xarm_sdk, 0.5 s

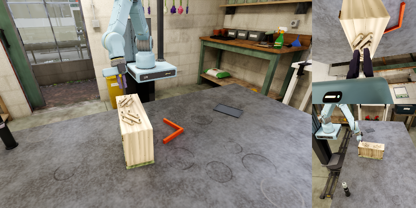R 562 -289 235, 37 5 -93, -8 100 2, 10. Base. Camera 1273 -430 521, -81 34 -48, 40 92 -2
arm.set_servo_cartesian([562.4, -288.7, 235.5, 178.8, 21.6, -175.8])
arm.set_gripper_position(119)
base.move(0.0, 0.0, 0.0)

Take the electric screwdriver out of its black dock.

arm.set_servo_cartesian([562.3, -288.6, 247.5, 178.8, 21.7, -175.8])
base.move(0.0, -0.1, 0.0)
